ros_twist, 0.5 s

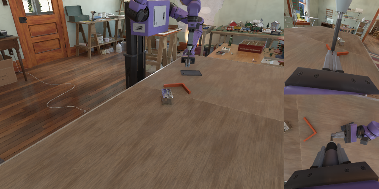R 467 -199 265, 0 0 -100, -36 93 0, 34. L 461 -188 104, 34 -93 -12, -94 -34 0, 3. Base. Camera 920 -1443 524, -50 74 -45, 83 55 0

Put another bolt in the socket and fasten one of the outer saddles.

right_twist: {linear: {x: -0.001, y: 0.001, z: 0.009}, angular: {x: 0.00, y: 0.00, z: 0.00}}
right_gripper: {position: 0.001}
left_twist: {linear: {x: -0.001, y: -0.001, z: -0.001}, angular: {x: 0.00, y: 0.00, z: 0.00}}
left_gripper: {position: 0.018}
cmd_vel: {linear: {x: 0.000, y: 0.000}, angular: {z: 0.000}}
